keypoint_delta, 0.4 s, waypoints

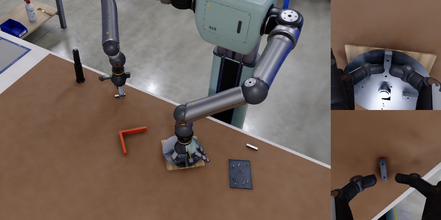R -201 1446 1477, -3 100 9, -28 -10 95, 29, tips 0 -24 129, 23 102 129, 0 23 131, -23 98 133. L 126 1453 1055, 10 100 2, -98 10 -17, 5, tips 0 14 129, 23 -94 137, 0 -9 131, -23 -87 141. Base. Camera 1477, 2 73 68, 100 -2 0

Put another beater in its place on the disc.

R500500500501500496498499504t500500500i500500500m500500500r500503497 L500500500495501499504500501t500502500i500500499m500497500r500500500
